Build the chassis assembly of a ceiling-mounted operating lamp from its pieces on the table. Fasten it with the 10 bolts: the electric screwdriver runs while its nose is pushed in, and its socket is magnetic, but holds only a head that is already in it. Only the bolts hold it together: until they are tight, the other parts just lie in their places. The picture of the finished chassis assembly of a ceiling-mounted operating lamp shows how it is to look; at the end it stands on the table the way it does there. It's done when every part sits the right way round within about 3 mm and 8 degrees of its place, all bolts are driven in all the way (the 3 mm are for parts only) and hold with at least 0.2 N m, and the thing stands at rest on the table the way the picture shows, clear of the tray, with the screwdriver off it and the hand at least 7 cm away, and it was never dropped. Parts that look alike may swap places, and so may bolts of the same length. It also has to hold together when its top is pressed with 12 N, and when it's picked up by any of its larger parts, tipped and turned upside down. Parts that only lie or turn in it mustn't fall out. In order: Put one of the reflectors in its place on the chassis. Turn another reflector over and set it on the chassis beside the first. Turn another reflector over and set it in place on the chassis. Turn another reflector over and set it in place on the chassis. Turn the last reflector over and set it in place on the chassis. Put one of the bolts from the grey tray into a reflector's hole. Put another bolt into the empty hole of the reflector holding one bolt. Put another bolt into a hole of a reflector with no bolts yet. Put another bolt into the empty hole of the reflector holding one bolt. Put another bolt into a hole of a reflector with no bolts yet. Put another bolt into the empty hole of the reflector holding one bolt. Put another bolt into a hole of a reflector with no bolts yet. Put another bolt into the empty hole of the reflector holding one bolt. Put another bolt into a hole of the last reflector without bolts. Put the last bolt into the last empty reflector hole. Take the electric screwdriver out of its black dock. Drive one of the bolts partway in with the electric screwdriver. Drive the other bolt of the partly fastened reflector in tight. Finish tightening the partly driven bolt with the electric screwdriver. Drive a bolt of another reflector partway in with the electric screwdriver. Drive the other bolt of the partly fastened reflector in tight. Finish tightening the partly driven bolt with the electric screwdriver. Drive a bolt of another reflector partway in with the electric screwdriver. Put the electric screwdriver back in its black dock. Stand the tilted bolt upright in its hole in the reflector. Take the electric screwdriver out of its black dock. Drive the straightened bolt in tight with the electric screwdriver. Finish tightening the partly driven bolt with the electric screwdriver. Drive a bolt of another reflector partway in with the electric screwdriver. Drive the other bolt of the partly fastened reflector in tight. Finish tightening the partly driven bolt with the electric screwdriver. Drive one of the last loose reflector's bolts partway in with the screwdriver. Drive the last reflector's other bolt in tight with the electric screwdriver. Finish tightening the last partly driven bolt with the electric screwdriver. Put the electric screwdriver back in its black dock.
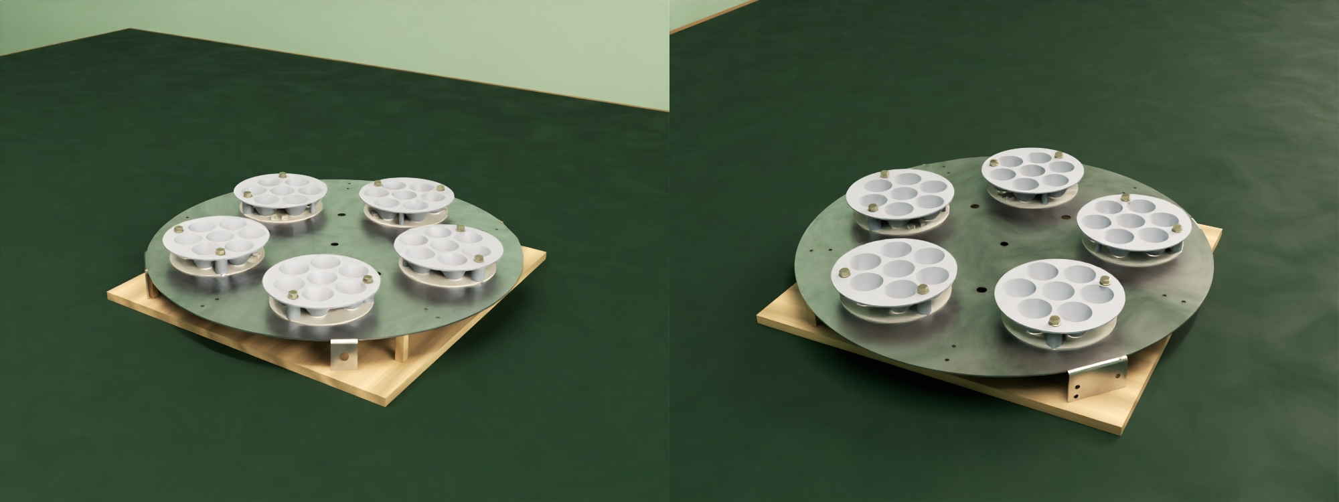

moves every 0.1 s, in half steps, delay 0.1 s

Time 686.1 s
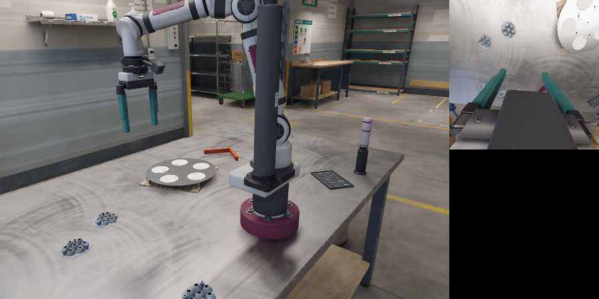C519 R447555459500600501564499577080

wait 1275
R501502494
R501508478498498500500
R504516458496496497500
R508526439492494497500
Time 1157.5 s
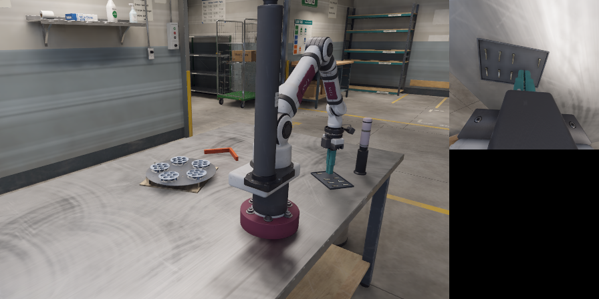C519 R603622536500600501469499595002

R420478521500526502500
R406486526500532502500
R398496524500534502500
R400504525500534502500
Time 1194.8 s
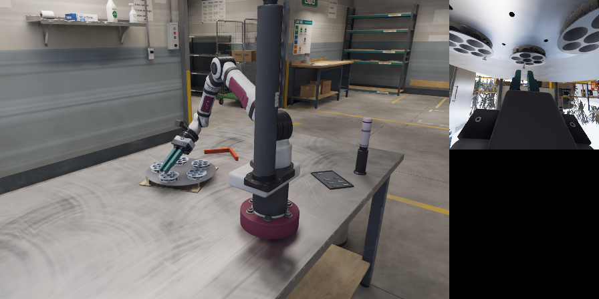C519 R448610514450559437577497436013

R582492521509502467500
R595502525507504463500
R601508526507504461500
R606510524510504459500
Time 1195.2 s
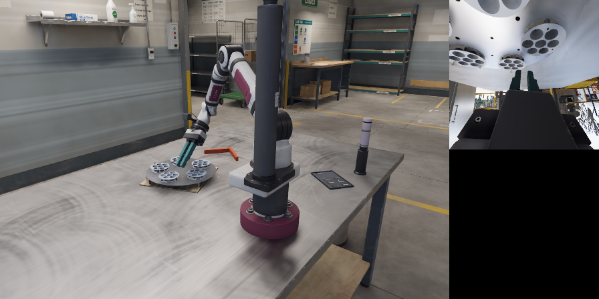C519 R464608519462572442573485433013

R608510525510506459500
R610510521510508459500
R610508519512506459500
R608506521511506461500
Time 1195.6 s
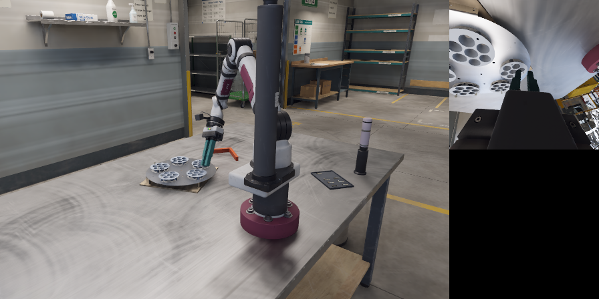C519 R487610524481584450562470428013

R608504521511508461500
R608502519511508461500
R609500517513506461500
R611496517513506463500
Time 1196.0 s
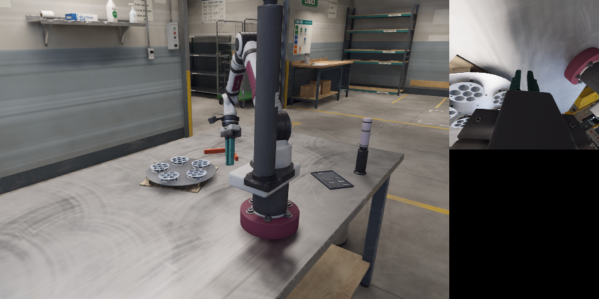C519 R510611528502591458548462421013

R608496519515508464500
R607494517515508464500
R605492512515506464500
R605488512517504464500
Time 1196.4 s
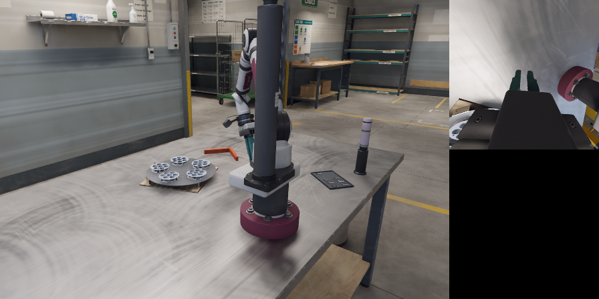C519 R533610532522592467534461414013

R608484511519504464500
R608484509519504466500
R608484509521504466500
R608484511523502467500
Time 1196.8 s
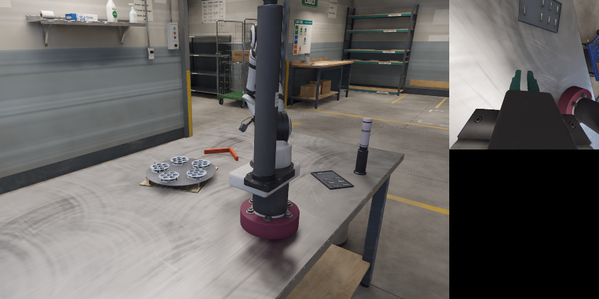C519 R555607535542588477521466408013

R608482511522500469500
R604482506524498471500
R603488502526496473500
R593500497527494479500
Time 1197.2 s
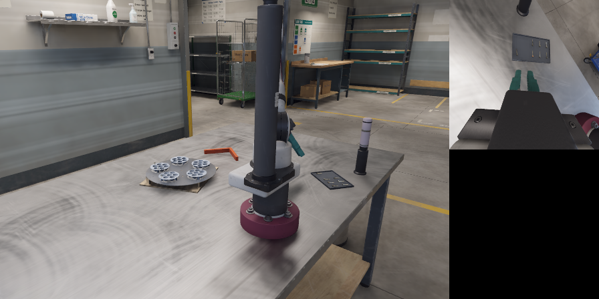C519 R578604537559580491514478403013

R583514487526492487500
R562534476521490495500
R539552467514490504500
R519560464509492509500
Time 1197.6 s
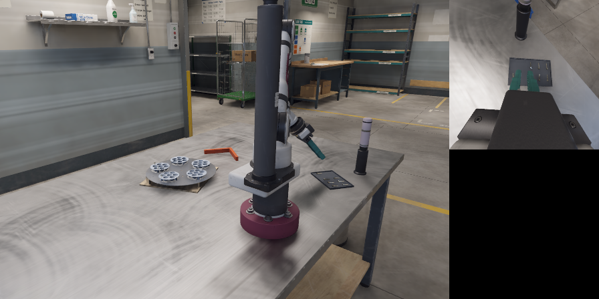C519 R596607534566575508518495402013

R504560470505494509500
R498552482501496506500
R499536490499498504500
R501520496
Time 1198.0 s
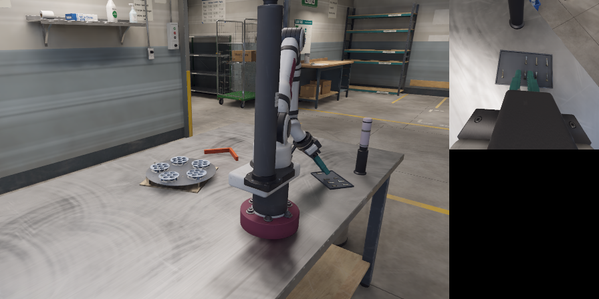C519 R598619528561578514523500403013

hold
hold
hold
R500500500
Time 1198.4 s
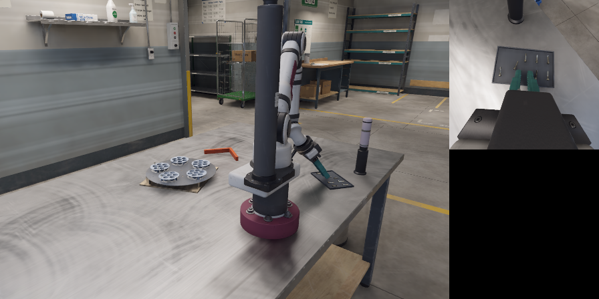C519 R598622528560579514523500403013

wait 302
R500494500500502500500
R502488502500506500500
R505484507501514496500
R508484513499522494500
R509488519499530490500
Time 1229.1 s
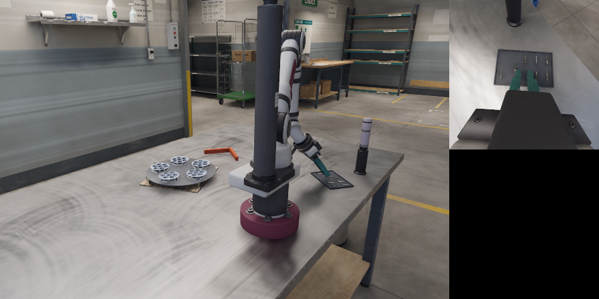C519 R599620528562578511518500402013

R511496522500534488500
R509504519500532488500
R508512517501526490500
R505516511501518494500
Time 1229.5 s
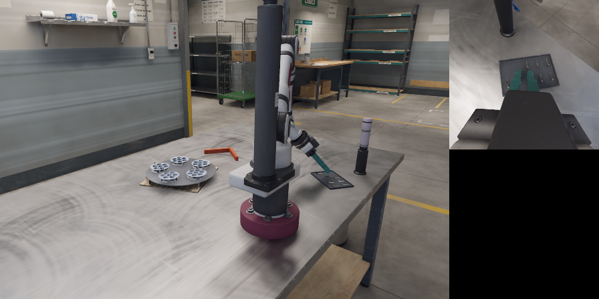C519 R601619533568573495495499400013

R501518506501508496500
R500512502
hold
hold
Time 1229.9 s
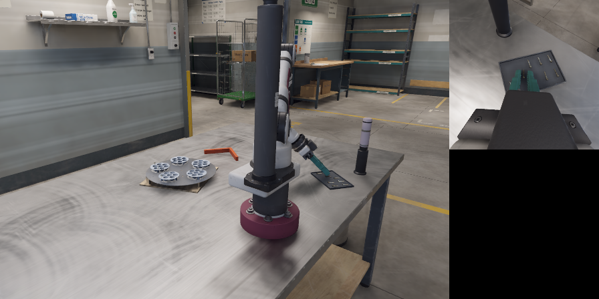C519 R602622534570570490486499401013

hold
hold
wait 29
R500502500500498500500
R502506500500496500500
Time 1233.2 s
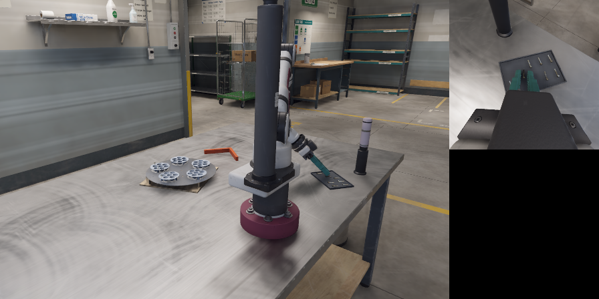C519 R602622534570570490487500401013

R502510498500492500500
R500510498500490500500
R500508500
R500506502
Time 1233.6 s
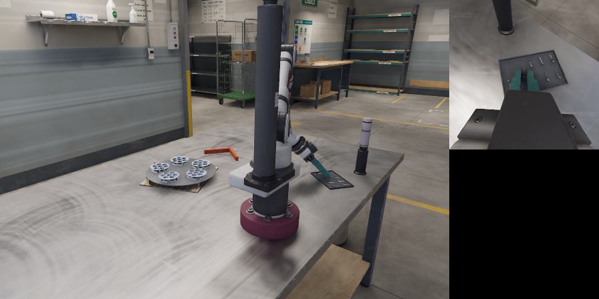C519 R602624534571570494492499400013

R500504500500500502493
R500502500
R500502498500500500500
hold
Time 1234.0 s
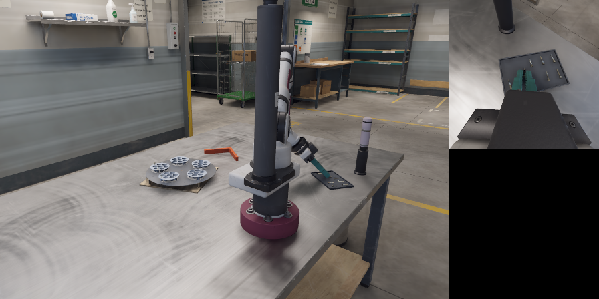C519 R602624534570571494492499400006

hold
R500502500500500500497
hold
hold
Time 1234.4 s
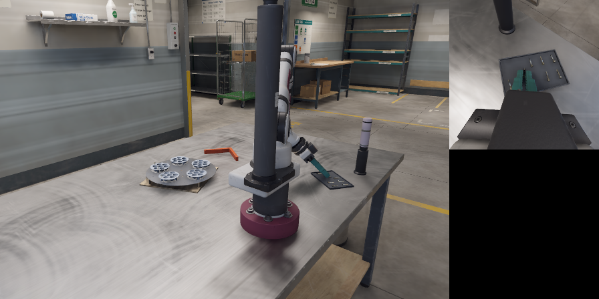C519 R602624534571570494493500400006

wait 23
R500496500
R500490500
R496476501502498502500
R489464505503498505500
R472452510507494507500
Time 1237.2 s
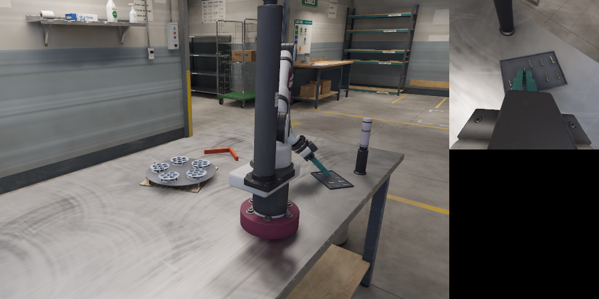C519 R602622534570571495493500400006

R455442516511492510500
R437442522516488514500
R422446524519486521500
R410454524519484525500
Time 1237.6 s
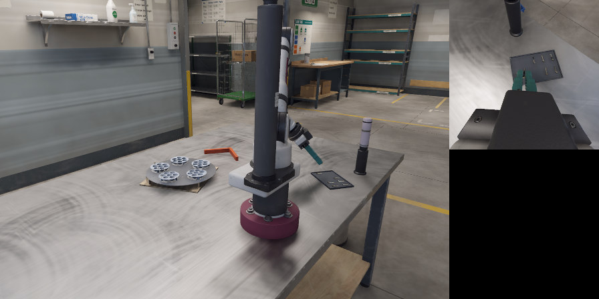C519 R592610537565576506499508400006

R402460523519482527500
R396464520516482528500
R393466518514484530500
R391470515512484532500
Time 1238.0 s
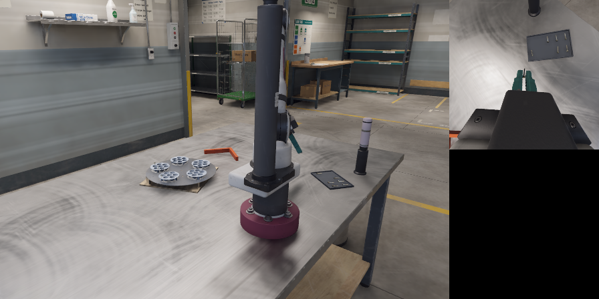C519 R571601542548584524509522403006

R391474513512484534500
R394480510507484535500
R398486506505484535500
R403490503504484533500
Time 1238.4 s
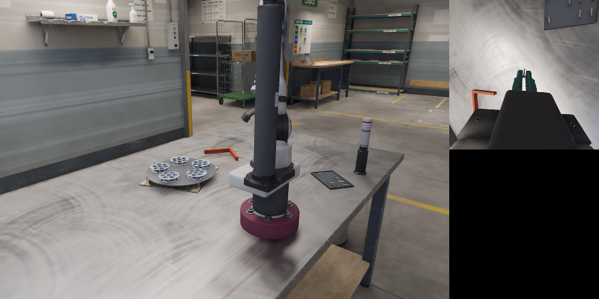C519 R548594544525590535513532406006

R406492497500486530500
R404494491498486530500
R403496489496486530500
R399496484492484531500
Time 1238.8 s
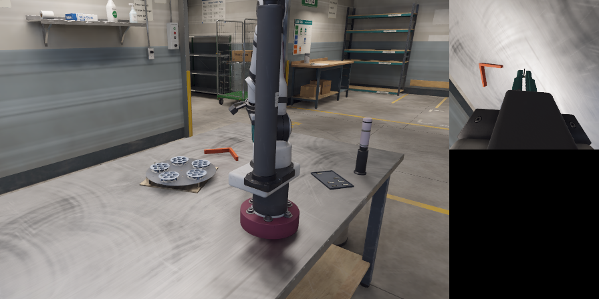C519 R528592543502593537515536408006

R396496480489484533500
R391498473487484533500
R387502469485482534500
R390504463481482534500
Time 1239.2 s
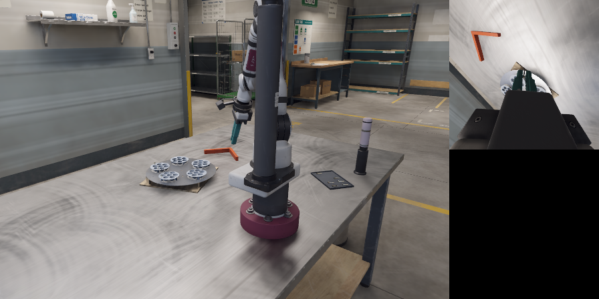C519 R507592539479593529518533407006

R396506460478482531500
R397512456476482531500
R397516454474482529500
R402524450472482525500
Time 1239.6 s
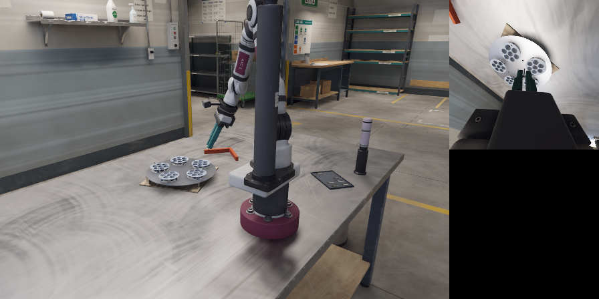C519 R485594530457589511523523406006

R406532449471482522500
R418540452473484519500
R433548459476486515500
R455548472482490512500
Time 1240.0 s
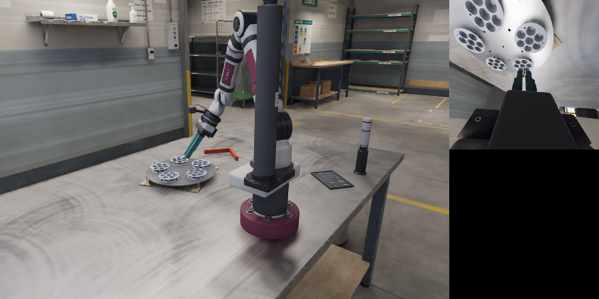C519 R465601519445582488533508406006

R474542482489494509500
R489530490
R496520497
R500510500
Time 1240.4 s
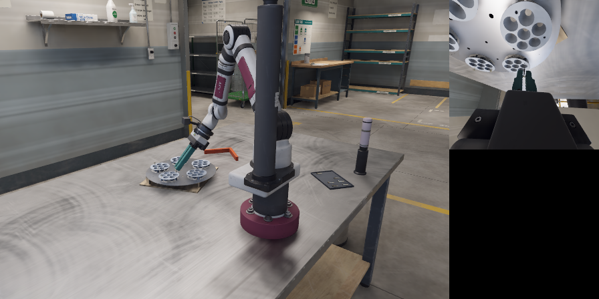C519 R459609515441578477538501407006

hold
hold
hold
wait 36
R500504502
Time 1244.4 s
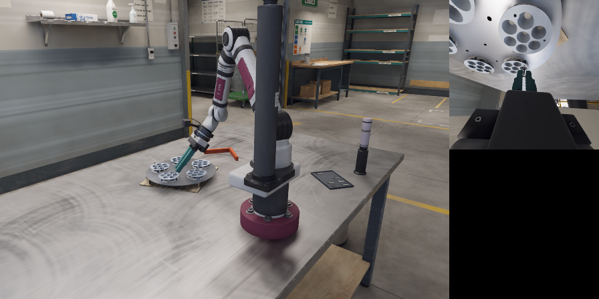C519 R459611515441578477537501407006

R498506502
R498506502
R500506500
hold
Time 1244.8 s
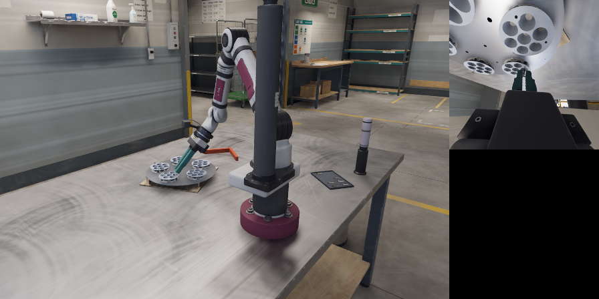C519 R458612515441578477537501407006

hold
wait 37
R500502500
R500504500
R500504500
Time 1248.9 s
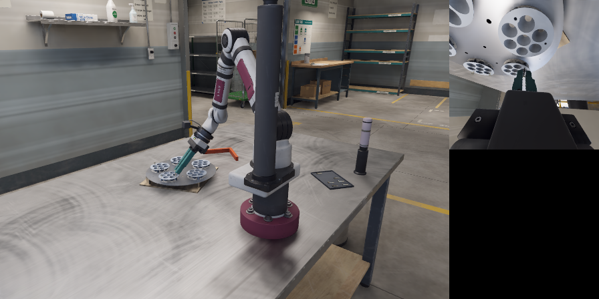C519 R458612515441578477537501407006

R500504500
R500506500
hold
hold
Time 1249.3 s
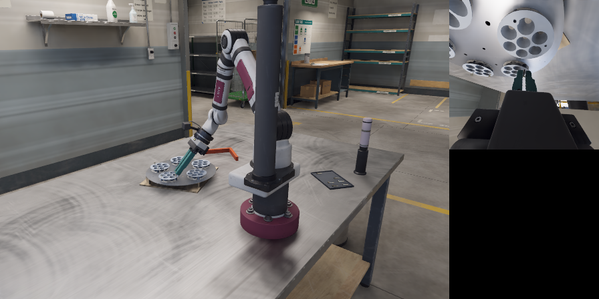C519 R458613515441578477537501407006

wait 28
R500504500
R500504502
R500502502500500500507
hold
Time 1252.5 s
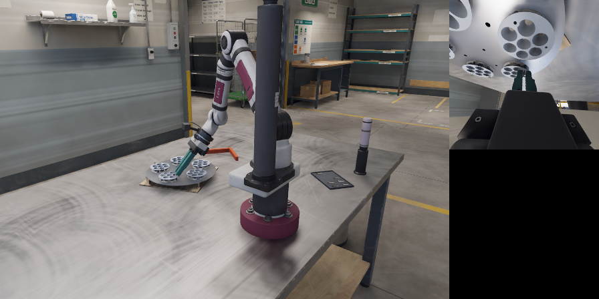C519 R458614515441578477537501407006

R500502500
hold
hold
hold
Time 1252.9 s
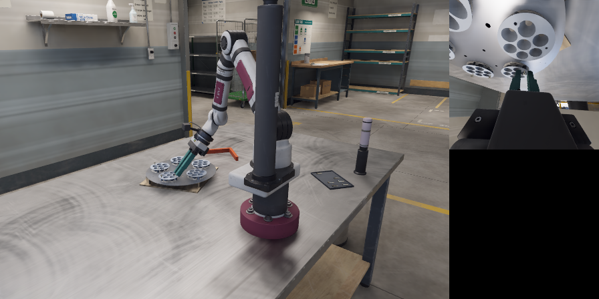C519 R458614515441578477537501407013

hold
hold
hold
hold
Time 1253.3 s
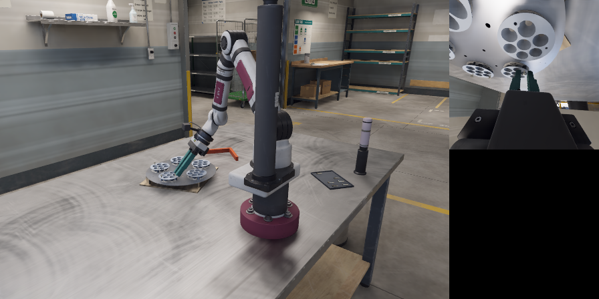C519 R458614515441578477537501407013

hold
hold
hold
hold
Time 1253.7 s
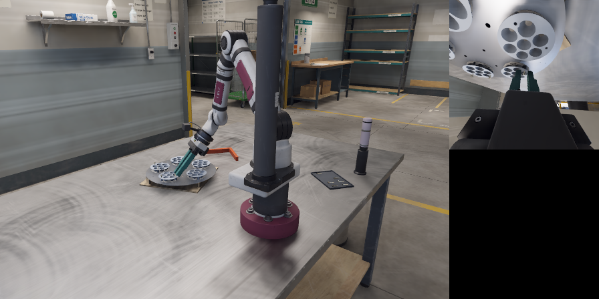C519 R458614515441578477537501407013

hold
hold
hold
hold
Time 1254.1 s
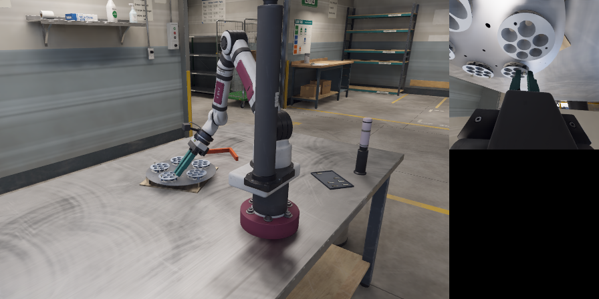C519 R458614515441578477537501407013

hold
hold
hold
hold
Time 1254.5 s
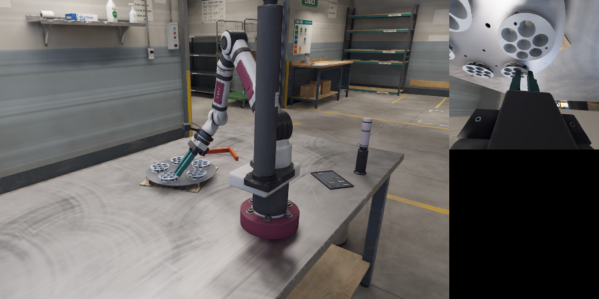C519 R458614515441578477537501407013

hold
hold
hold
hold
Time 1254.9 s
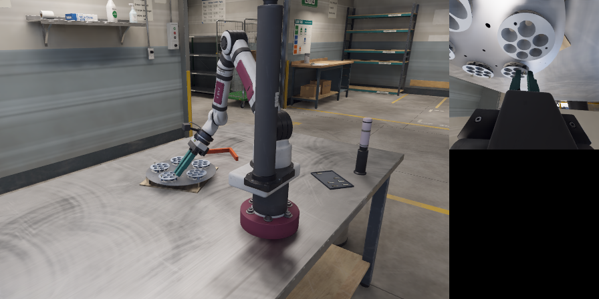C519 R458614515441578477537501407013

hold
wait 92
R500496500
R502492500
R504484503
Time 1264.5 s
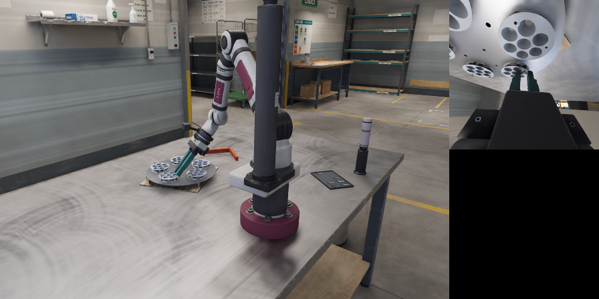C519 R459614515441578477537501407013

R509476507502500498500
R526470516506502497500
R543470526511504495500
R563478539515508492500
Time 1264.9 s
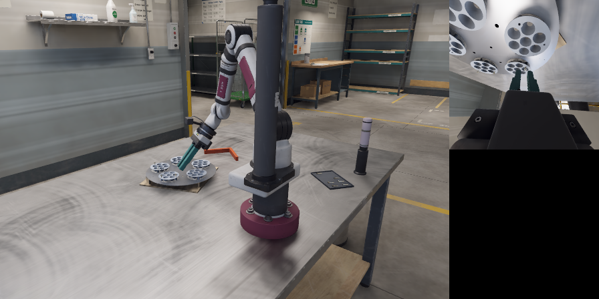C519 R463608518442579481536504407013

R581486545518508488500
R593494547518508486500
R599498544516508484500
R604500540517508482500
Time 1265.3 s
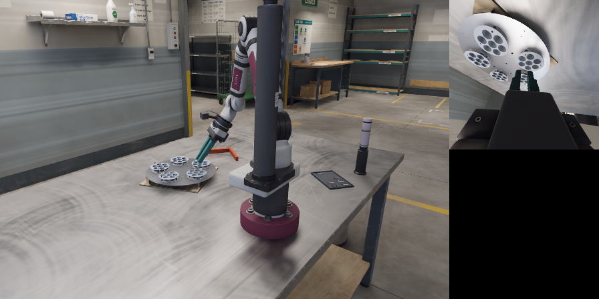C519 R480605527447585494531513406013

R604502536515508482500
R605506530513506480500
R608510525511506479500
R610508519509506479500
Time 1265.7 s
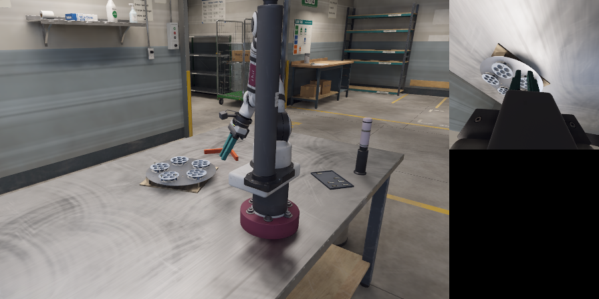C519 R502606535458590506528520406013

R609508513505506478500
R608508507503506478500
R607508502503506478500
R607510498501506478500
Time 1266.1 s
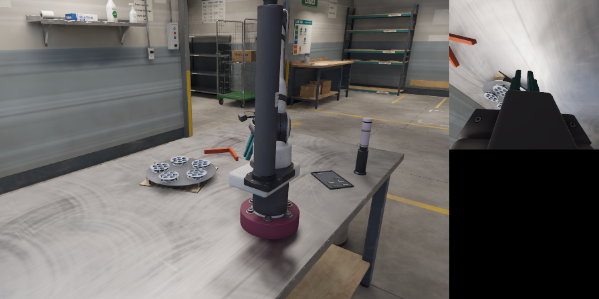C519 R525607537470595511527520406013

R608510494499504478500
R607508486497504479500
R606508480494504481500
R604510476491504481500
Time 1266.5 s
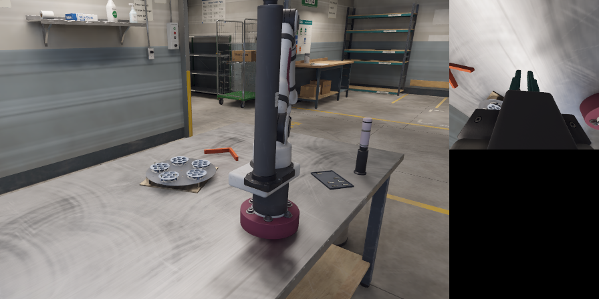C519 R548609536483598512526516405013

R605510470491504481500
R604512464488504482500
R601516457486504484500
R599518453486504486500
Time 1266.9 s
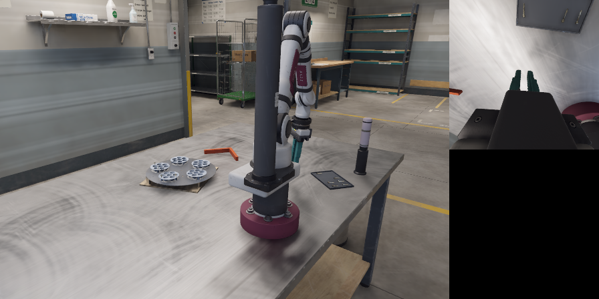C519 R570611529494600505525506403013

R597518453485504488500
R589520452483504490500
R579522452483504492500
R562528460487504494500
